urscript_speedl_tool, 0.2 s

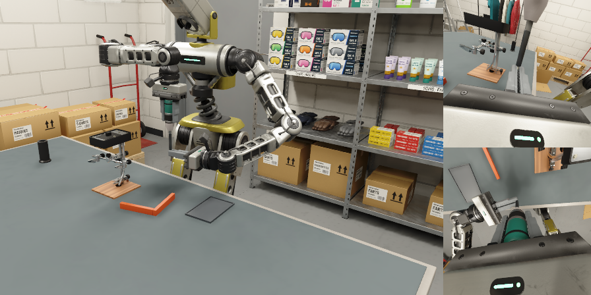R -171 337 1270, -1 100 0, -88 -1 47, 34. L -164 464 1266, -92 0 40, 40 0 92, 2. Base. Camera 595, 1 33 94, 100 -2 0

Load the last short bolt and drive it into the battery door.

speedl(in_tool([0.001, -0.004, -0.023, 0.00, 0.00, 0.00]), a=5) # right
rq_move(255) # right
speedl(in_tool([0.000, 0.000, 0.000, 0.00, 0.00, 0.00]), a=5) # left
rq_move(255) # left
set_base([0.000, 0.000, 0.00])
